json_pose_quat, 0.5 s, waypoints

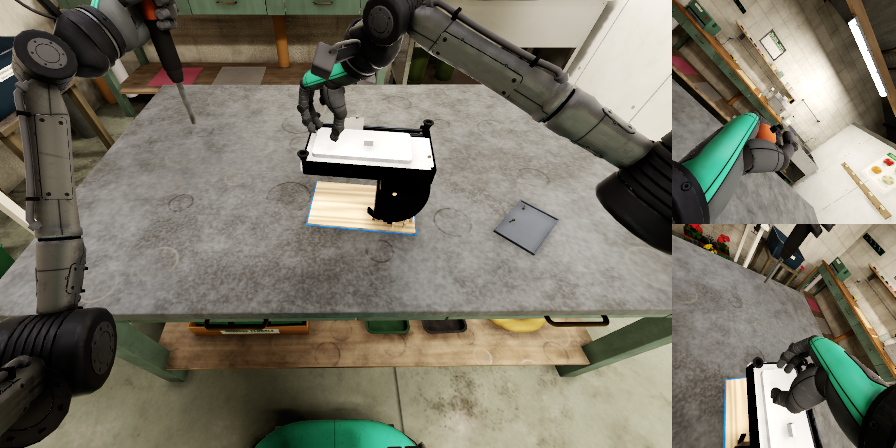R 592 15 250, 7 -1 -100, 67 74 4, 31, tips 15 24 124, 24 70 125, 6 70 126, -10 40 66, -21 39 59. L 667 207 440, 46 -89 9, -88 -46 -11, 0, tips 36 -63 103, 20 -36 70, 5 -35 69, -10 -32 63, -22 -32 59. Base. Camera 136 3 530, 64 -1 -77, -1 -100 1
{"right": {"position": [0.592, 0.015, 0.250], "rotation": [0.034, 0.359, 0.932, 0.009], "gripper": 0.031, "thumb": [0.015, 0.024, 0.124], "index": [0.024, 0.070, 0.125], "middle": [0.006, 0.070, 0.126], "ring": [-0.010, 0.040, 0.066], "little": [-0.021, 0.039, 0.059]}, "left": {"position": [0.667, 0.207, 0.440], "rotation": [0.350, 0.555, -0.382, 0.651], "gripper": 0.000, "thumb": [0.036, -0.063, 0.103], "index": [0.020, -0.036, 0.070], "middle": [0.005, -0.035, 0.069], "ring": [-0.010, -0.032, 0.063], "little": [-0.022, -0.032, 0.059]}, "base": [0.000, 0.000, 0.000]}

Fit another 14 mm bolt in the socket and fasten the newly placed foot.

{"right": {"position": [0.593, 0.012, 0.250], "rotation": [0.033, 0.360, 0.932, 0.011], "index": [0.024, 0.069, 0.125]}, "left": {"position": [0.668, 0.203, 0.441], "rotation": [0.348, 0.558, -0.384, 0.649], "thumb": [0.034, -0.065, 0.102], "index": [0.022, -0.045, 0.056], "middle": [0.006, -0.045, 0.060], "ring": [-0.010, -0.044, 0.054], "little": [-0.022, -0.039, 0.050]}, "base": [0.043, -0.126, -0.003]}
